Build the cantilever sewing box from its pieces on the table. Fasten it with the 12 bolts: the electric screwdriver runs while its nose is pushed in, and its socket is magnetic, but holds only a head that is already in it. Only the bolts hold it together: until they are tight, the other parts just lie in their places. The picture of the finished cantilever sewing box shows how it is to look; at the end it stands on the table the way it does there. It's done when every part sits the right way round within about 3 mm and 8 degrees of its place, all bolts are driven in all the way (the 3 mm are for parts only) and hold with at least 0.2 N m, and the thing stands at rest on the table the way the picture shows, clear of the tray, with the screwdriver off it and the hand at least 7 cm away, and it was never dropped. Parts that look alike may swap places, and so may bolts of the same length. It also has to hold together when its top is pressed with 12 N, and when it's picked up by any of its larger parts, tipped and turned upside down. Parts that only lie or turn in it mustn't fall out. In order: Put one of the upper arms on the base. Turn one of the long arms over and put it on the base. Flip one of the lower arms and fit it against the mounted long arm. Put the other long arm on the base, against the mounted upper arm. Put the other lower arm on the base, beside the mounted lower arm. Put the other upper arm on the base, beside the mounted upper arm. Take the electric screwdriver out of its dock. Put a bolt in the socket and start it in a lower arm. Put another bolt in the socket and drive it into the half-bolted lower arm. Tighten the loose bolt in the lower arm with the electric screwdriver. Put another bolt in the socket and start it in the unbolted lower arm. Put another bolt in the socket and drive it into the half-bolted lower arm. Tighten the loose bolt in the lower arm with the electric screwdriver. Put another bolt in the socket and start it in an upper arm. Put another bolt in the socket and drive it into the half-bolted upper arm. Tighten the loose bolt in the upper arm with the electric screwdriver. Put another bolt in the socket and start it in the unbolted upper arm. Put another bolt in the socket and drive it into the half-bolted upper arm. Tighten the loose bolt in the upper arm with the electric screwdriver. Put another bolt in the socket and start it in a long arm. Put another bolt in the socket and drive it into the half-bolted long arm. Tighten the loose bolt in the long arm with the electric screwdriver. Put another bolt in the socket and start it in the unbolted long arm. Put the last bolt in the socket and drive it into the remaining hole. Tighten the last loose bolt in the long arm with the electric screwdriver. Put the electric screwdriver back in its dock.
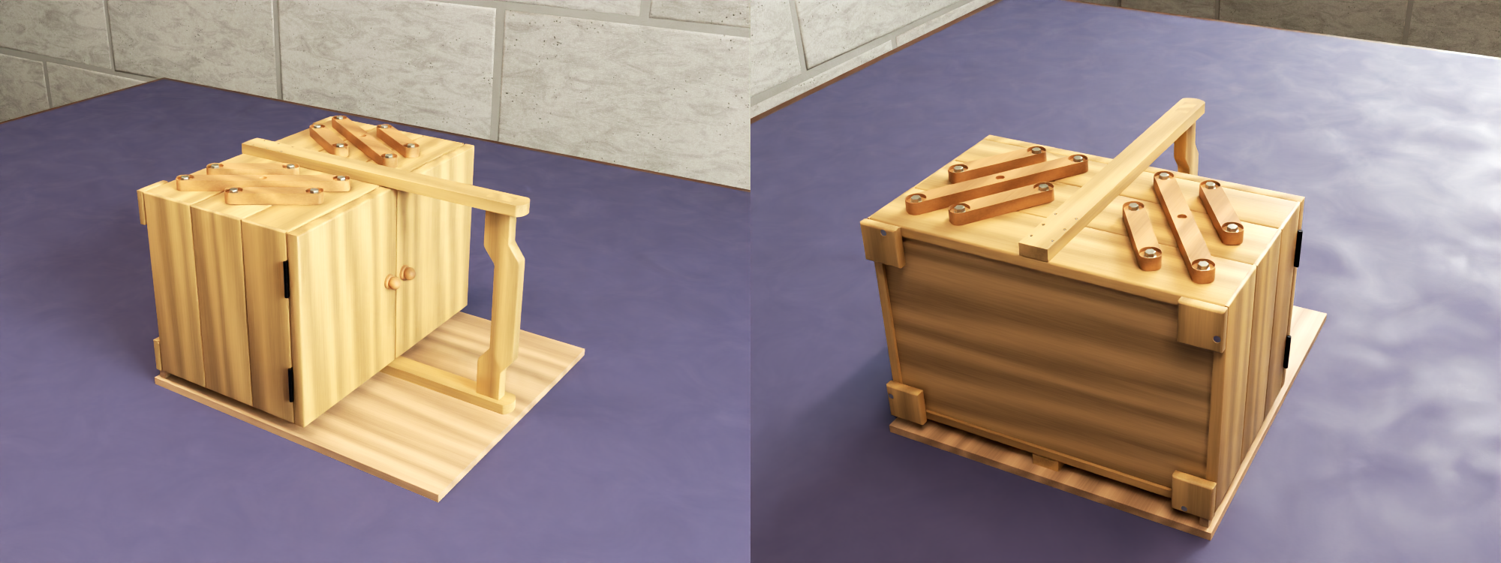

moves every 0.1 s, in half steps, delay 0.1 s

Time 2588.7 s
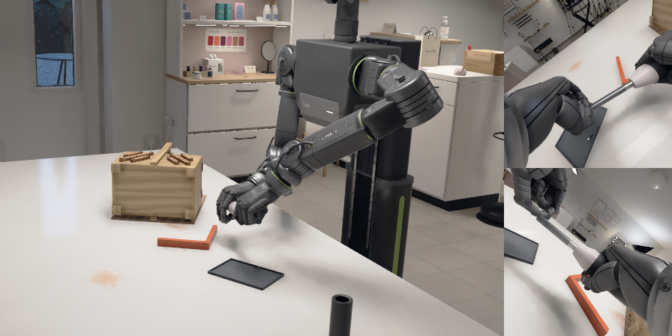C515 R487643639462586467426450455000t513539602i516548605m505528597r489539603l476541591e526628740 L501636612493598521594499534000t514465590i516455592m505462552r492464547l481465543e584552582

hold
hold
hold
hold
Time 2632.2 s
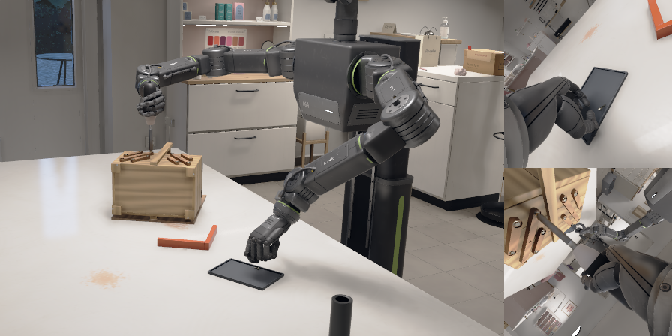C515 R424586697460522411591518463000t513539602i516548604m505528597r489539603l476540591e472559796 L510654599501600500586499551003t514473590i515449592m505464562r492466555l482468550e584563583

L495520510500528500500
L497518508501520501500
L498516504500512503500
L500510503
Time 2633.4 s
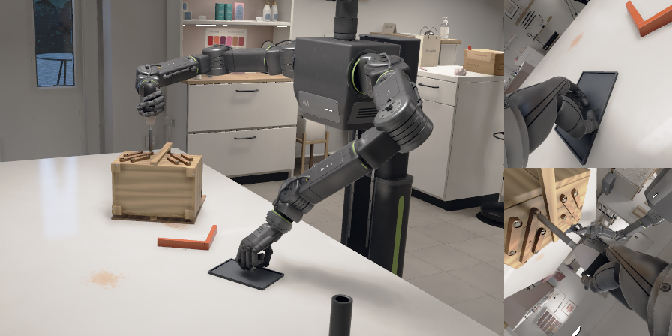C515 R424586697460522411591518463000t513539602i516548604m505528597r489539603l476540591e472558796 L505658599501600500592499538003t514473590i515449592m505464562r492466555l482468550e580566584

L489498505
L487498507
L490500507
hold
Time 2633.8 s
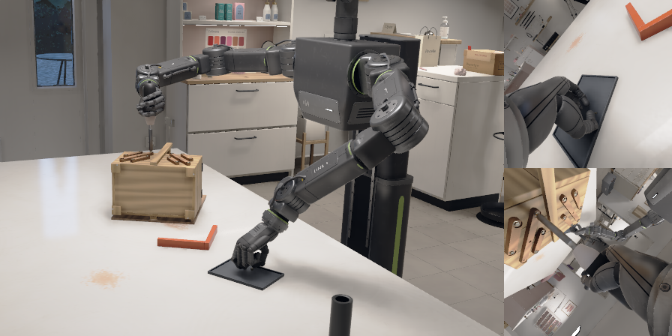C515 R424586697460522411591518463000t513539602i516548604m505528597r489539603l476540591e472558796 L502658600501600500592499538003t514473590i515449592m505464562r492466555l482468550e578566584

hold
hold
L503498500
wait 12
L503494500500502503500
L503490500500504506500
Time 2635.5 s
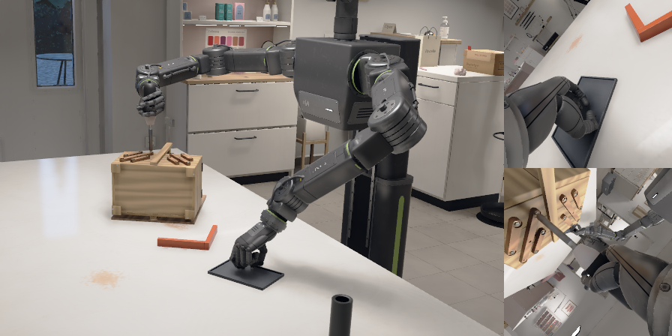C515 R424586697460522411591518463000t513539602i516548604m505528597r489539603l476540591e472558796 L502658600500600500593500538003t514473590i515449592m505464562r492466555l482468550e578566584

L501486499500508508500
L501484499500514514500
L503486497501522521500
L504488496502528526500
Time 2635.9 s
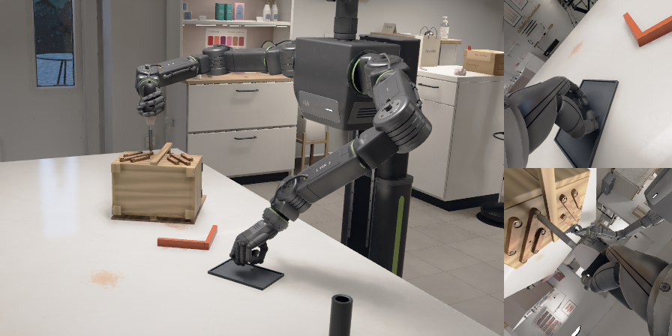C515 R424586697460522411591518463000t513539602i516548604m505528597r489539603l476540591e472558796 L502656600494600500595506531003t514473590i515449592m505464562r492466555l482468550e582566584

L504492496501534527500
L503494494501538524500
L503496494499542520500
L504496493500544514500
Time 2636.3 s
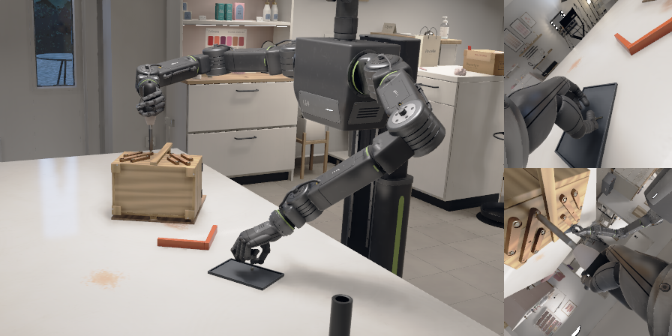C515 R424586697460522411591518463000t513539602i516548604m505528597r489539603l476540591e472558796 L501655599480598503597519512003t514473590i515449592m505464562r492466555l482468550e589568585

L504494493500546508500
L503494494497546503500
L499494496496546496500
L497494497493544490500
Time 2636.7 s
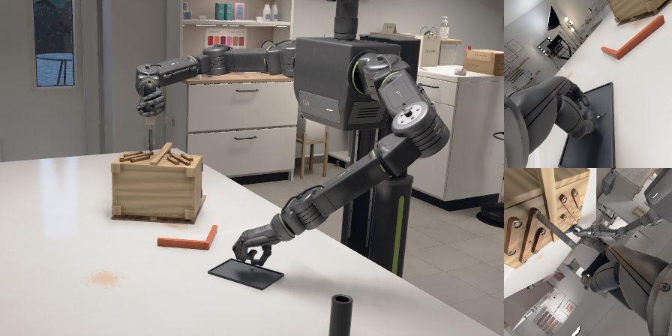C515 R424586697460522411591518463000t513539602i516548604m505528597r489539603l476540591e472558796 L502654598479598507597522486003t514473590i515449592m505464562r492466555l482468550e589568584

L496494498491542484500
L496494496488538478500
L499494496486534477500
L499494493486528477500
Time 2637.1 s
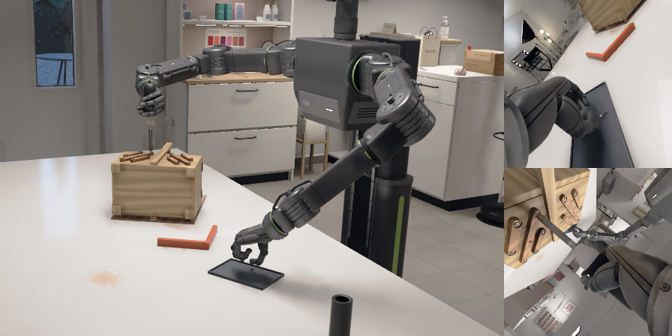C515 R424586697460522411591518463000t513539602i516548604m505528597r489539603l476540591e472558796 L501654598490599505592511463003t514473590i515449592m505464562r492466555l482468550e578560583

L500494494488520481500
L500494497490514487500
L500496500495508491500
hold
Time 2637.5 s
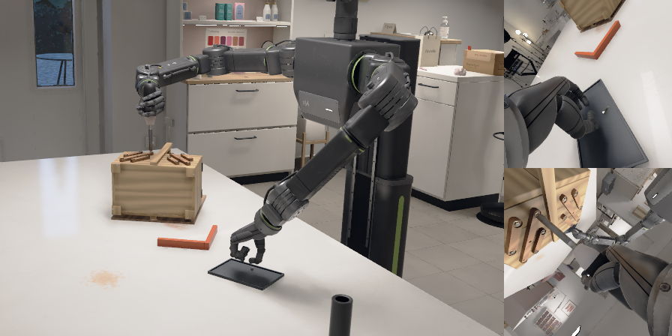C515 R424586697460522411591518463000t513539602i516548604m505528597r489539603l476540591e472558796 L501653597499600500589501454003t514473590i515449592m505464562r492466555l482468550e570554584

hold
Rl500498499
L503498500
hold
hold
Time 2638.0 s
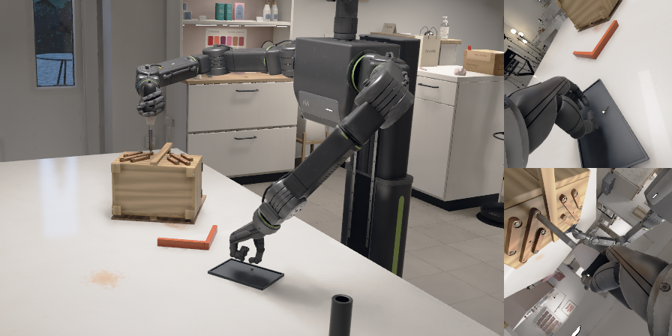C515 R424586697460522411591518463000t513539602i516548604m505528597r489539603l476540591e472558796 L501653597500600500589500454003t514473590i515449592m505464562r492466555l482468550e569553584

hold
Rl499499500
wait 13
Le506510500
Re497504497 Le514518498
Le523524498
Re497510497 Le527532496
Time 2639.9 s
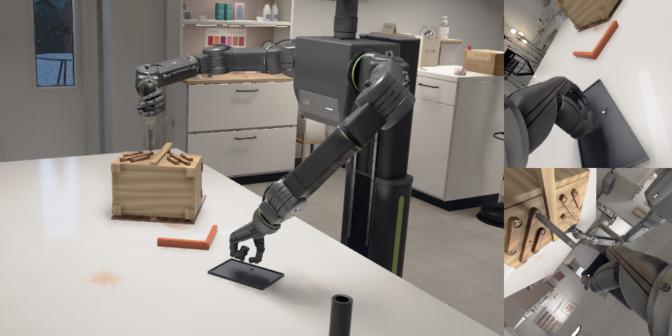C515 R424586697460522411591518463000t513539602i516548604m505528597r489539603l476540591e472558796 L501653597500600500589500454003t514473590i515449592m505464562r492466555l482468550e572555584

Le531534498
Le533540499
Ri501490496 Le534542501
Le535546502
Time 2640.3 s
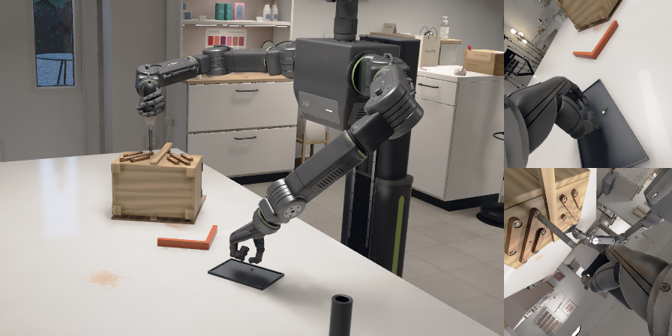C515 R424586697460522411591518463000t513539602i516548604m505528597r489539603l476540591e472558796 L501653597500600500588500453003t514473590i515449592m505464562r492466555l482468550e577561583

Le535550505
Ri499492497l500498499 Le535552508
Le534554509
Le531554512
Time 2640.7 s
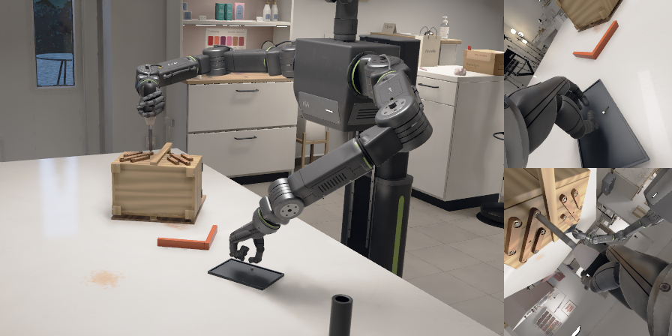C515 R424586697460522411591518463000t513539602i517547604m505528597r489539603l476540591e472559796 L501653597500600500588500453003t514473590i515449592m505464562r492466555l482468550e583569584

Ri500491497 Le528556515
Le526556519
Rl499499500 Le525558520
Rt497511496 Le522560523
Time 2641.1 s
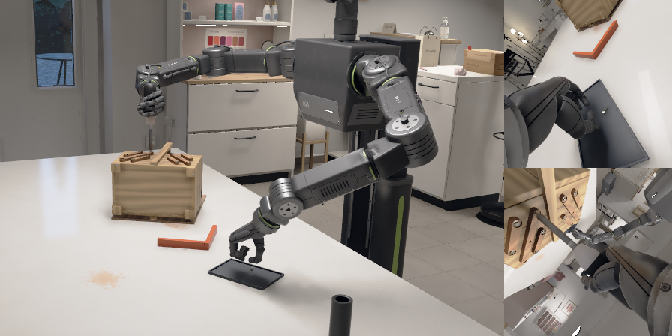C515 R424586697460522411591518463000t513539602i517547604m505528597r489539603l477540591e472559796 L501653597500600500588500453003t514473590i515449592m505464562r492466555l482468550e588578587

L500498500e520564527
Le517568533
Le515572539
Rt498512495 Le512576544
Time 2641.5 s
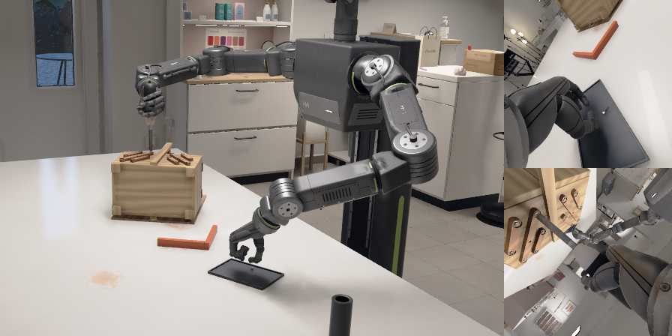C515 R424586697460522411591518463000t513539602i517547604m505528597r489539603l476540591e472559796 L501653597500600500588500453003t514473590i515449592m505464562r492466555l482468550e591588592

L504500499499498501500e509564541
L507502499499496501500
L507502502499492501500
L507502504500490500500
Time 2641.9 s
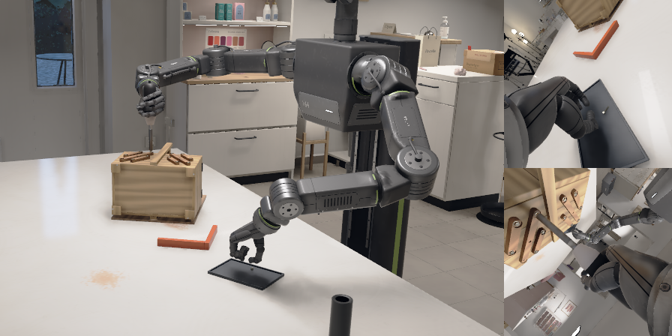C515 R424586697460522411591518463000t513539602i517547604m505528597r489539603l476540591e472559796 L501653597500600500589500454003t514473590i515449592m505464562r492466555l482468550e593596597

L508504506500488500500
L510504507500488500500
Rl500498500 L510504507500488500500
L510506507500488500500
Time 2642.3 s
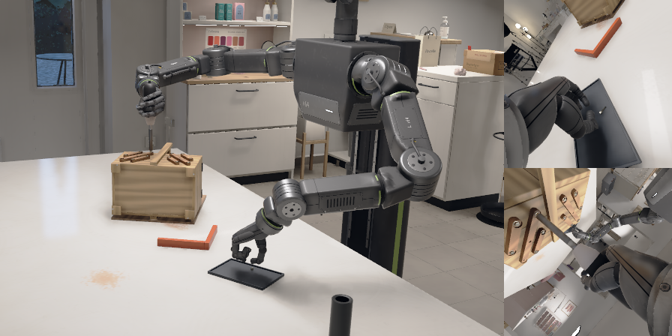C515 R424586697460522411591518463000t513539602i517547604m505528597r489539603l476540591e472559796 L502654598500600500592500460003t514473590i515449592m505464562r492466555l482468550e595596597

L510506507500486500500
L510506507500486500500
Rl501498499 L510506507500486500500
L510506507500488500500
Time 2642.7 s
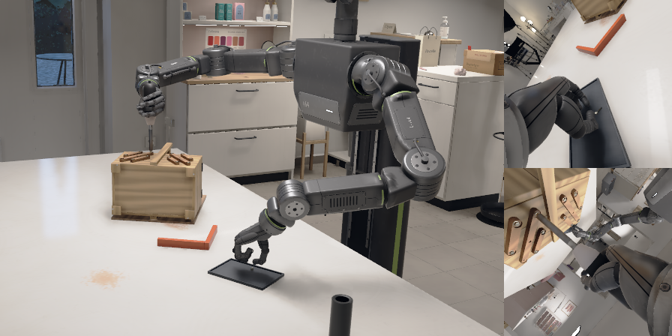C515 R424586697460522411591518463000t513539602i517547604m505528597r489539603l476540592e472559796 L503655599500600500595500468003t514473590i515449592m505464562r492466555l482468550e597596598

L510504507499488501500
L508504506500490500500
L507504504
L503506503500496500500
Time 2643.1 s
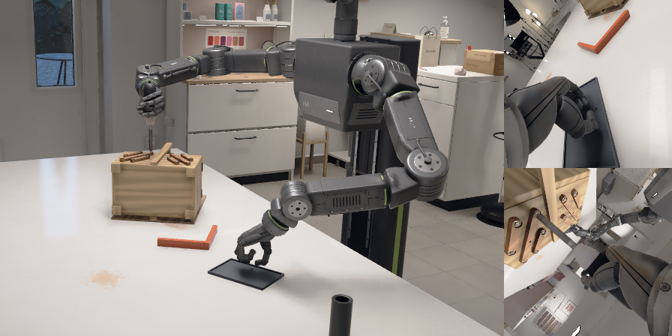C515 R424586697460522411591518463000t513539602i517547604m505528597r489539603l476540591e472559796 L505656600500600500596500474003t514473590i515449592m505464562r492466555l482468550e599596598

L503510503
L501510501
L501510501
hold
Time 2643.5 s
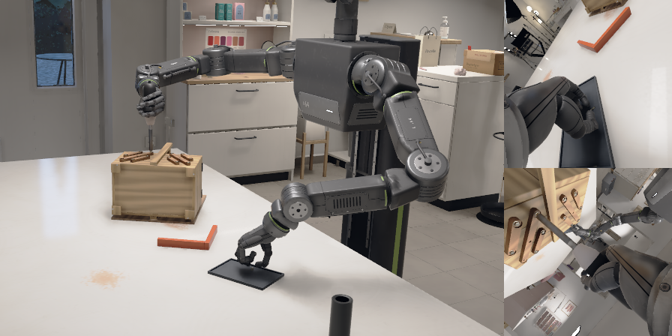C515 R424586697460522411591518463000t513539602i517547604m505528597r489539603l476540591e472559796 L505658600500600500597500475003t514473590i515449592m505464562r492466555l482468550e599597599

L503506500
L503504500
L503504500
hold
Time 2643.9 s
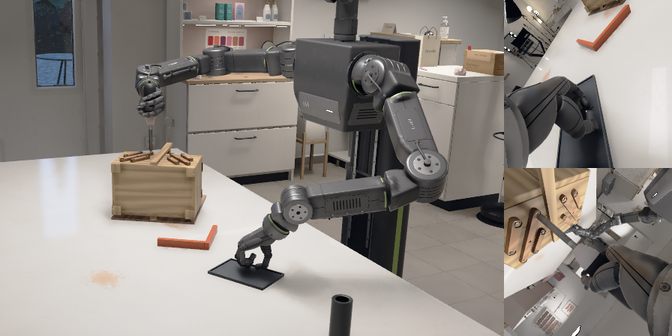C515 R424586697460522411591518463000t513539602i517547604m505528597r489539603l476540591e472559796 L505659600500600500597500475003t514473590i515449592m505464562r492466555l482468550e599598599

L503502500
L503502500
L501502501
L503498500
hold
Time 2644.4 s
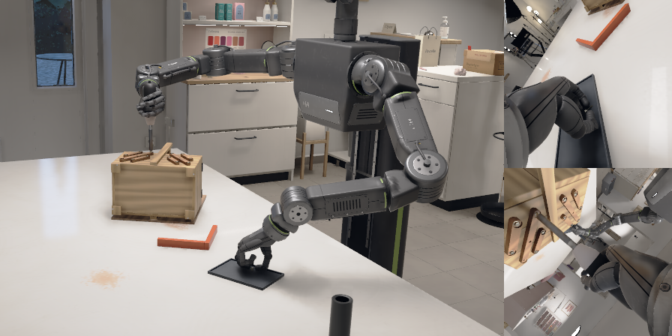C515 R424586697460522411591518463000t513539602i517547604m505528597r489539603l476540591e472559796 L505659600500600500597500475003t514473590i515450591m505464562r492466555l482468550e599598599

L503498500i500499501
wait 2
Li499499500
Rt498511496
L501502501
L500504500t500499500i500501500
Li500501500
Lt500496499i500503499m500500499r500500499l500499499
Lt501494498i501505498m500500497r500500497l500500498
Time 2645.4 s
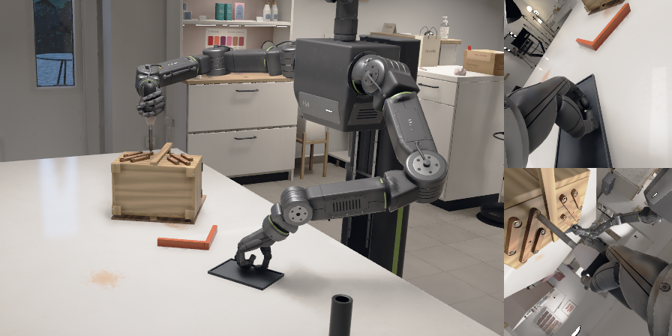C515 R424586697460522411591518463000t513539602i517547604m505528597r489539603l476540591e472559796 L504659600500600500597500475002t515472590i515450591m505464562r492466555l482468550e598598599

hold
Rt498512495 Li501504499m500500497l501500498
Lt500498499m500500497r500500498l501500498
Lt500498500r500500498
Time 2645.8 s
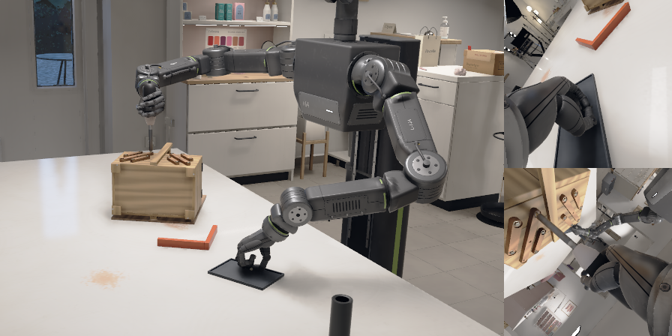C515 R424586697460522411591518463000t513539602i517547604m505528597r489539603l476540591e472559796 L504660600500600500597500475000t515467588i516454589m505464558r492466552l483467548e598598599

Li500502500m500500497r500500498l500500498
Lt500497500i500503500r500500498l500500498
Lt500498500i500502500m500500498r500500498
Li500503499m500499499r500499498l500499499
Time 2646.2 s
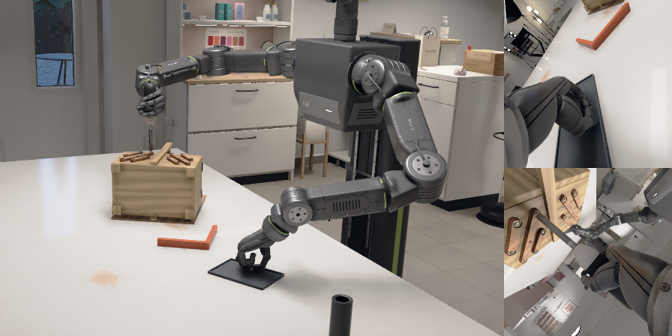C515 R424586697460522411591518463000t513539602i517547604m505528597r489539603l476540591e472559796 L505659600500600500597500475000t515466589i516455590m505464555r492467550l483467545e598598599

L503502500i500502499
hold
Lm500500501r499499500
Lr499499501
hold
L503500500
L503496500
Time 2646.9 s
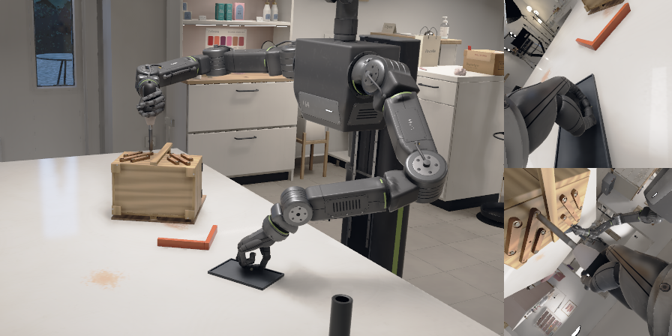C515 R424586697460522411591518463000t513539602i517547604m505528597r489539603l476540591e472559796 L505659600500600500597500475000t515466589i516455590m505463555r491465550l482466545e598598599

L503492500
L503486500i500503499
L501482501t500497499i501504498r500500499
Rl501498499 L501480501t500496498i501505498m500500499l500499499
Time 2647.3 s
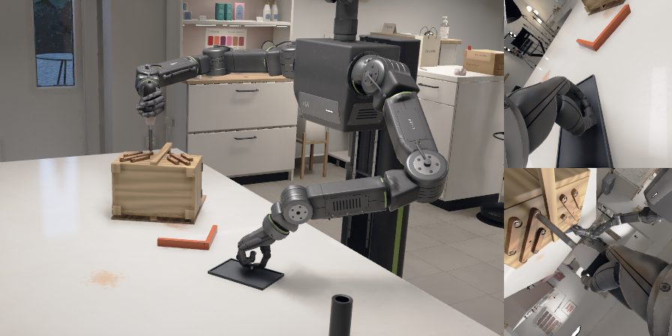C515 R424586697460522411591518463000t513539602i517547604m505528597r489539603l476540591e472559796 L505658600500600499597500475000t515466589i516455591m505463555r491465549l482466545e599597599

L501482501m500499498r500499498
Ll500499499
Rt498511496l500499500
Lt501495498l500500499
